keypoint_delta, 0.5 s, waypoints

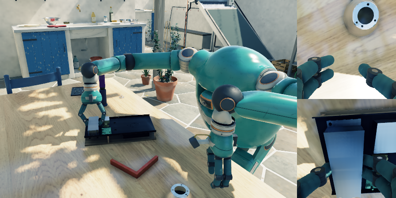R -243 525 947, 5 97 -23, 98 -1 18, 38, tips 0 -28 145, 12 28 146, -12 28 146. L 192 458 526, 0 100 0, -7 0 100, 37, tips 0 27 145, 12 -27 147, -12 -27 147. Base. Camera 590, 1 39 92, 100 -1 0

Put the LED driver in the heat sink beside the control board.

R500500500489500499511500503t500492500i500506500m500506500 L501500500499499504499499495t500499500i500500500m500500500
